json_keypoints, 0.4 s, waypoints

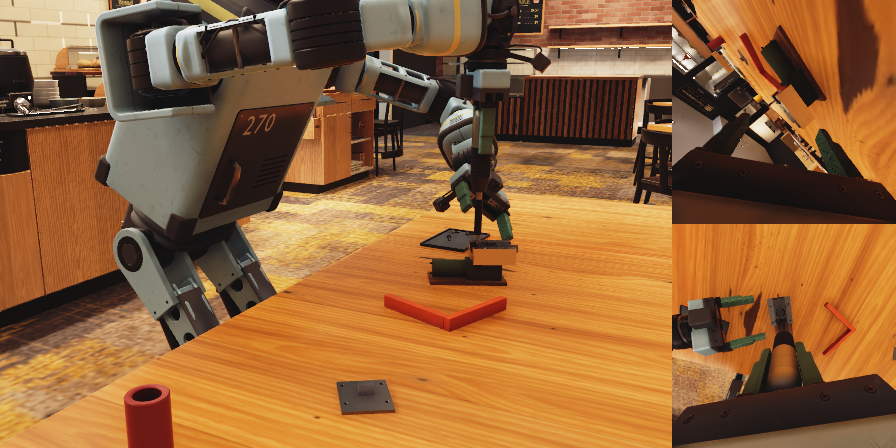R 532 -17 235, -1 -1 -100, 53 -85 1, 32. L 526 54 91, 41 -84 -35, 59 54 -60, 92. Base. Camera 852 -1086 369, -47 85 -24, 87 49 -1
{"right": {"points": [533.0, -15.3, 354.9, 518.2, 5.3, 234.8, 545.5, -39.1, 235.1]}, "left": {"points": [476.4, 154.9, 133.4, 558.9, 84.3, 57.6, 492.9, 23.7, 124.9]}, "base": [0.0, 0.0, 0.000]}

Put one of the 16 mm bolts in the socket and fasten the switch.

{"right": {"points": [533.0, -15.5, 356.8, 526.6, -8.5, 236.7, 537.1, -25.5, 236.8]}, "left": {"points": [476.2, 152.2, 131.2, 517.6, 74.0, 32.7, 533.6, 32.9, 135.7]}, "base": [0.1, 0.3, 0.000]}
